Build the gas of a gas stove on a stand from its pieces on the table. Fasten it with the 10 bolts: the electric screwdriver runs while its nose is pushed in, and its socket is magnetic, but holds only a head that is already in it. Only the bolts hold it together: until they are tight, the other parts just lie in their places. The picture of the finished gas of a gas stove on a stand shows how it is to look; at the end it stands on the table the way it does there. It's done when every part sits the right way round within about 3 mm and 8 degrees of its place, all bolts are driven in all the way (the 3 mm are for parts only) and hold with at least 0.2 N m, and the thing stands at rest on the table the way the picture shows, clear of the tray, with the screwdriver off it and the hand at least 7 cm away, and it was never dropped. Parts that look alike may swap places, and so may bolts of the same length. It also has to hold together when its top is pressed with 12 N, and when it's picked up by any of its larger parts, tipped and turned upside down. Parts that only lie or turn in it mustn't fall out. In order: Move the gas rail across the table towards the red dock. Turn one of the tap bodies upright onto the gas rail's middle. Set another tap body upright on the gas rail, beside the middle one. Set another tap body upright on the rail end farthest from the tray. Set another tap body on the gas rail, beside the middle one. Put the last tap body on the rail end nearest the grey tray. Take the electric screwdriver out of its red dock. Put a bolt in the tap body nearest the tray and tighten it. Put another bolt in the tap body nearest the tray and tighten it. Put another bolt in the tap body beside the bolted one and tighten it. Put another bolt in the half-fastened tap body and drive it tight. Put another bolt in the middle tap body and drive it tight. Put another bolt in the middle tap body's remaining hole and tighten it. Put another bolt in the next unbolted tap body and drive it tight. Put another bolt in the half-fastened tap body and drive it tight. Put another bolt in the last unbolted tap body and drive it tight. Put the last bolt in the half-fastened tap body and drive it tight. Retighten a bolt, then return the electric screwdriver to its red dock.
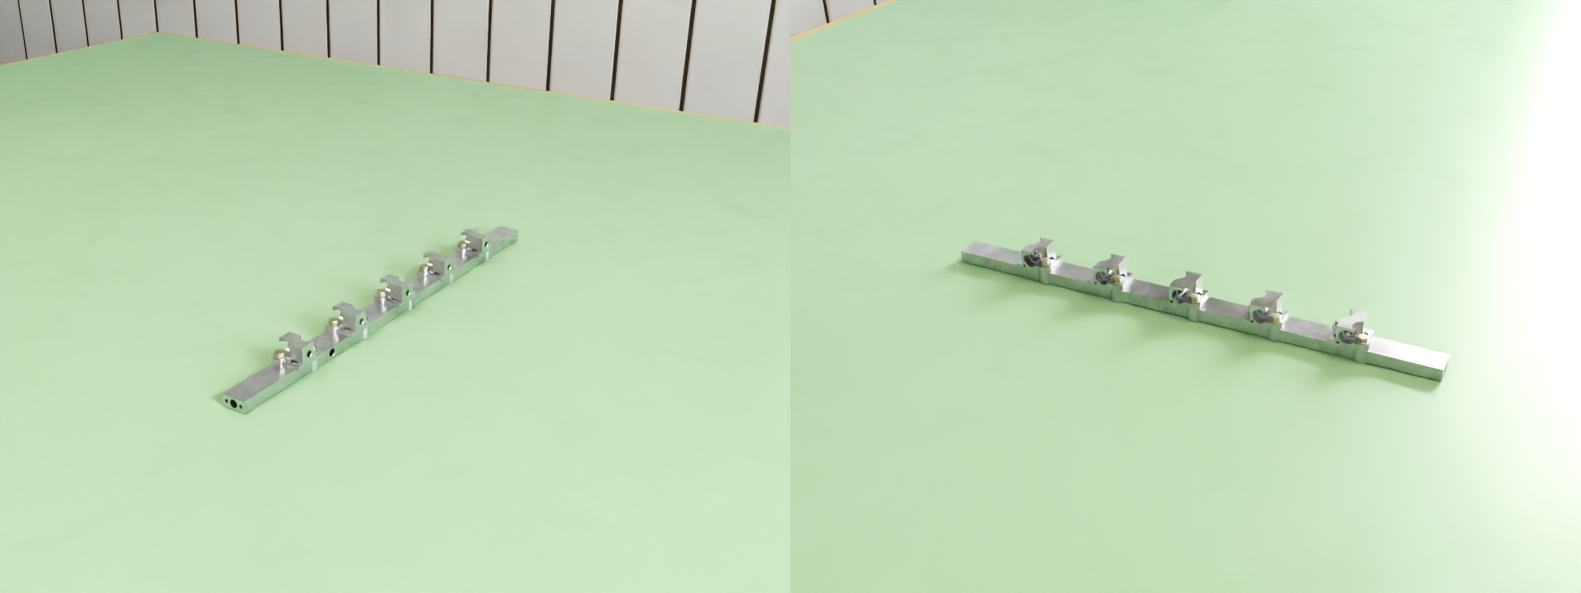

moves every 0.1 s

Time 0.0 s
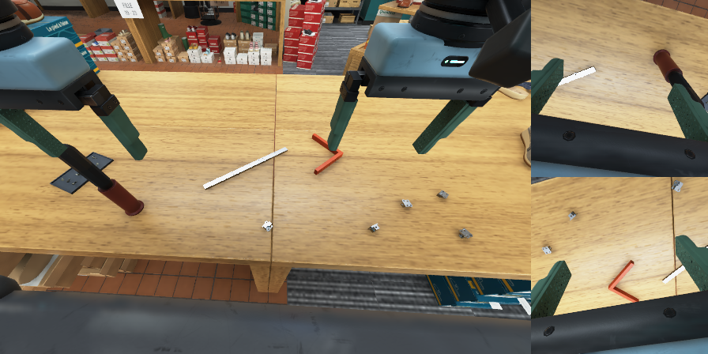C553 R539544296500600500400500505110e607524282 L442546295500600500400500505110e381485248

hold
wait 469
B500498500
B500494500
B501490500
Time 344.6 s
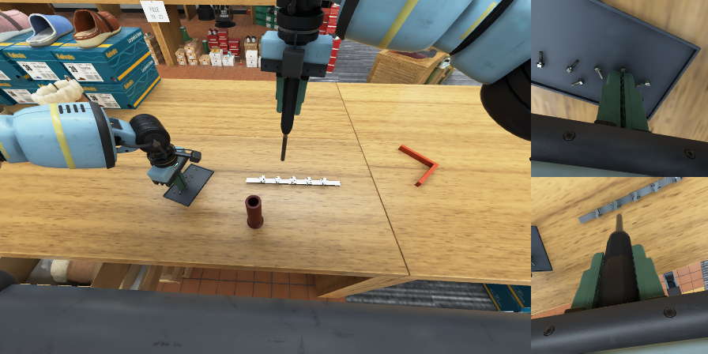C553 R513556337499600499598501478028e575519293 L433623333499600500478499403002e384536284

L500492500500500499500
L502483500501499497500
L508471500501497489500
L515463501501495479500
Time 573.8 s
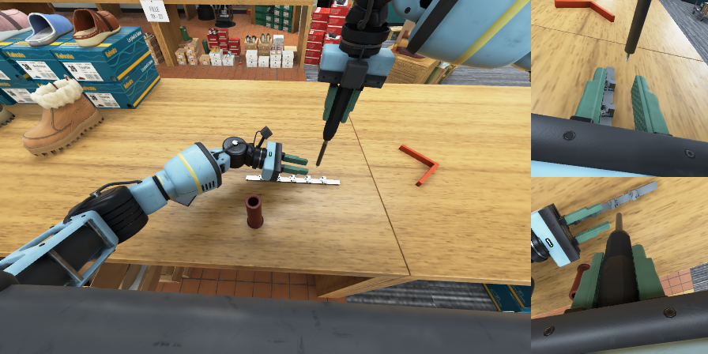C553 R539560336499600498598501478028e597521287 L531605338597523491491500400031e422582290

R500501500 L481519504502499527500
R500508501 L487522503502499527500
R500515501 L494522502502499525500
R500524501 L498519501502499518500
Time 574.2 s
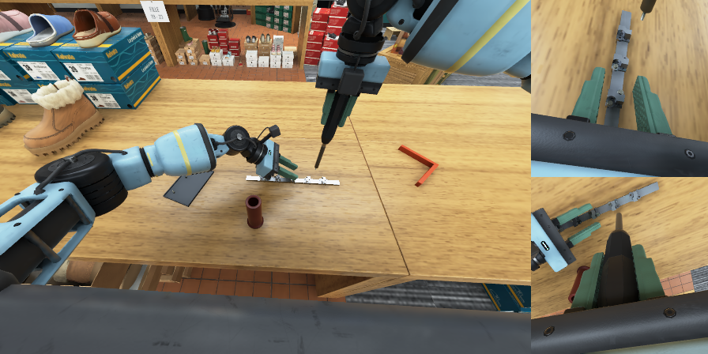C553 R539563336499600498598501478028e597523288 L525613339583555493493499400031e421565297

R499529501 L498515501501499512504
R498526500 L499512500501500506500
R498519500 L500509499
R499514500 L500506499500500500497
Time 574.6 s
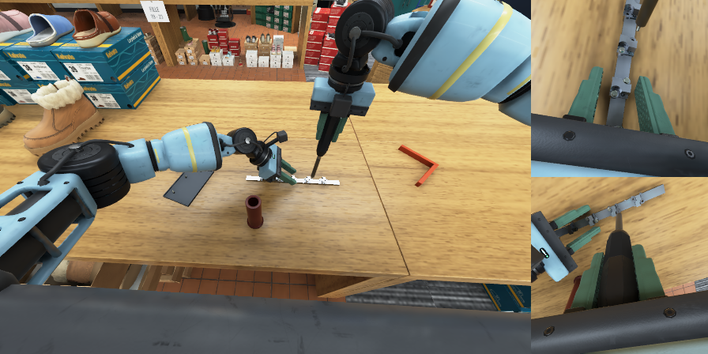C553 R538576337499600498598501478028e598529288 L525620339574567495493500400035e423563299

R500510500 L500501500500500500465
hold
hold
hold
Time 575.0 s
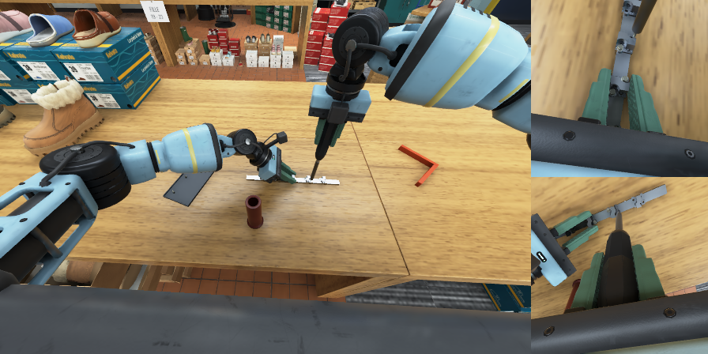C553 R538579337499600498598501478028e598530288 L525620340574567495493500400019e424563299

hold
hold
hold
hold
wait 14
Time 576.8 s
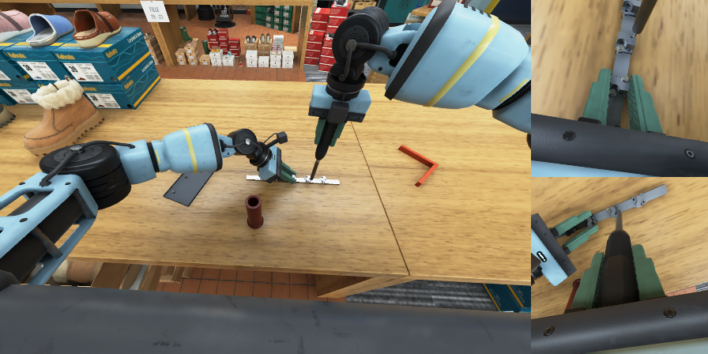C553 R538578337499600498598501478028e598530288 L525620340574567495493500400019e424563299

hold
hold
hold
hold
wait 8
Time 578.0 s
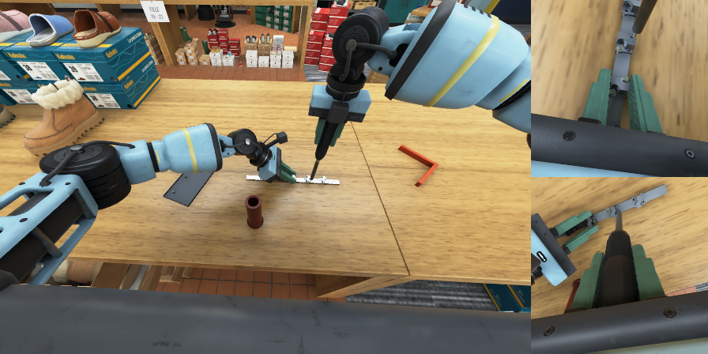C553 R538578337499600498598501478028e598530288 L525620340574567495493500400019e424563299

hold
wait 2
R499500500
R499501501
hold
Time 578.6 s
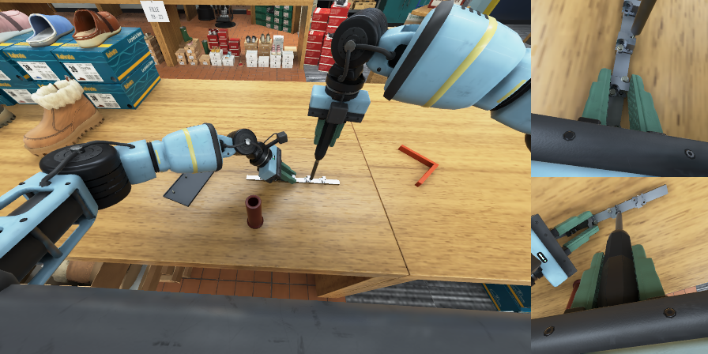C553 R538579337499600498598501478028e598530289 L525620340574567495493500400019e424563299

R500501501
R500502501
R500503500
R500503500
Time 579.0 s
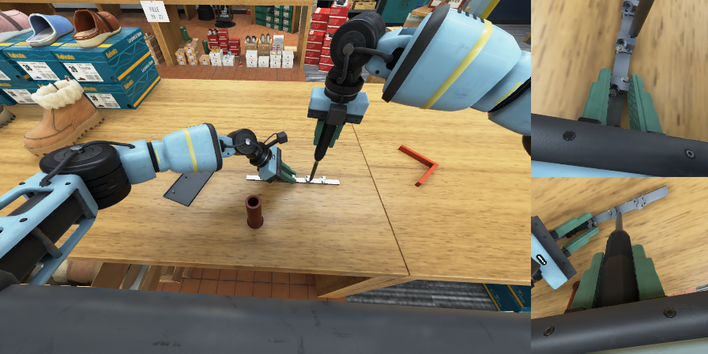C553 R538580337499600498598500478028e597531289 L525620340574567495493500400019e424563299

R500503500
R500503500
R500503500
R500499500 L500500500
hold
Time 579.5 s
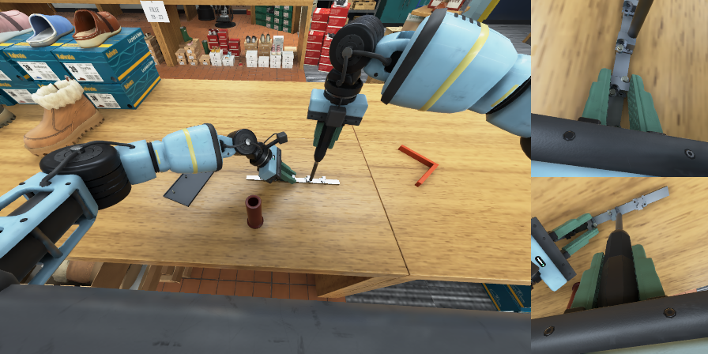C553 R538581337499600498598500478028e598531289 L525620340574567495493500400019e424563299

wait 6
R500500500
R500503500
R500505500
R500507500
